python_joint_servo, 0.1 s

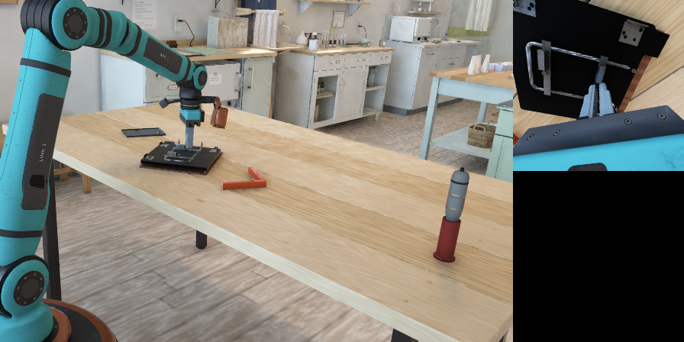R joints -13 13 100 0 67 43, 742 162 807, -1 0 -100, 49 87 0, 6. Base. Camera -366 -1097 1297, 72 62 -32, 67 -74 7
arm.servo_j([-0.233, 0.224, 1.754, 0.004, 1.165, 0.744])
arm.gripper.move(0.006)
base.move(0.000, 0.000, 0.000)

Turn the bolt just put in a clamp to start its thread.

arm.servo_j([-0.232, 0.220, 1.762, -0.003, 1.155, 1.144])
arm.gripper.move(0.003)
